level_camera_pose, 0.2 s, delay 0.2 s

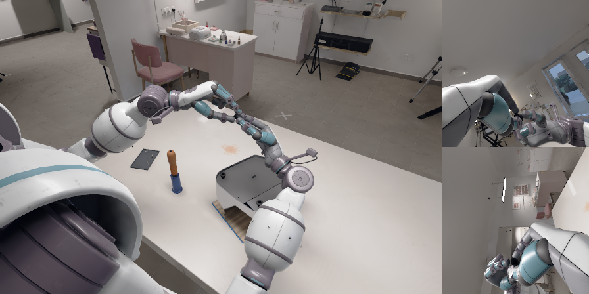R 56 434 669, -80 -59 12, 2 17 98, 8, tips 22 38 152, 24 78 154, 9 55 81. L 31 414 674, 82 56 -12, -57 81 -11, 2, tips 21 -41 153, 24 -73 156, 9 -55 81. Base. Camera 884, -1 63 78, 100 1 0
R514609417420441512502517598008t500500500i500500500m500500500 L508604418582556488443581489002t500500500i500500500m500500500 B500500500

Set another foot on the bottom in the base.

R514609417420441512502517598000t501505499i500496499 L508604418582556488443581489013t500508500i499491499m500500503
